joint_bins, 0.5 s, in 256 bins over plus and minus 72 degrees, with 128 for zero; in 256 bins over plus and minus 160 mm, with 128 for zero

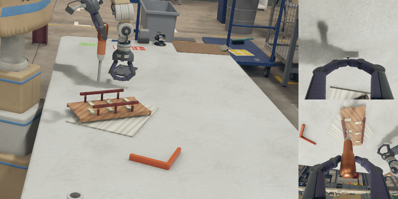R joints 120 39 -101 105 -69 11 35, 468 -206 322, 33 25 -91, -57 82 2, 29, tips 0 -24 145, 0 22 146. L joints 87 7 -122 68 -58 8 -12, 439 160 28, 0 0 -100, 97 22 1, 0, tips 0 7 128, 0 -7 129. Torso joints 517. Base. Camera 1027 -1787 739, -21 91 -36, 96 26 9

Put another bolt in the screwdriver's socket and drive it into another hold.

124 130 132 134 134 124 137 29 128 128 128 128 128 128 120 135 152 129 110 113 206 0 128 128 128 128 129 128 128 128 128 128
